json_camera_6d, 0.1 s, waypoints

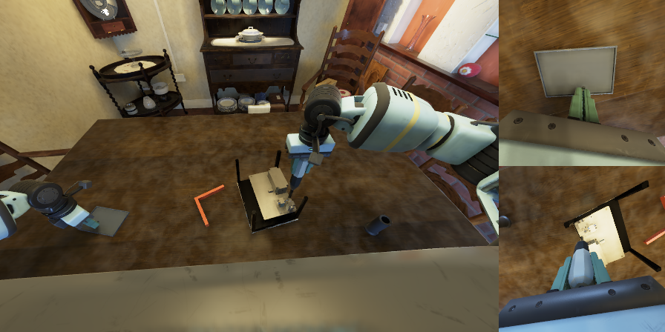R 156 9 511, 0 65 76, -100 5 -4, 33. L -559 208 596, 0 65 76, 89 34 -29, 2. Base. Camera 633, 0 -64 -76
{"right": {"position": [0.156, 0.009, 0.511], "rotation": [0.065, 0.756, -0.651, -0.998, 0.048, -0.044], "gripper": 0.033}, "left": {"position": [-0.559, 0.208, 0.596], "rotation": [0.451, -0.682, 0.576, 0.893, 0.344, -0.291], "gripper": 0.002}, "base": [0.000, 0.000, 0.000]}

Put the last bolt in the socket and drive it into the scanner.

{"right": {"position": [0.156, 0.009, 0.512], "rotation": [0.065, 0.760, -0.647, -0.998, 0.043, -0.050], "gripper": 0.023}, "left": {"position": [-0.542, 0.204, 0.596], "rotation": [0.507, -0.679, 0.532, 0.861, 0.363, -0.357], "gripper": 0.000}, "base": [0.000, 0.000, 0.000]}
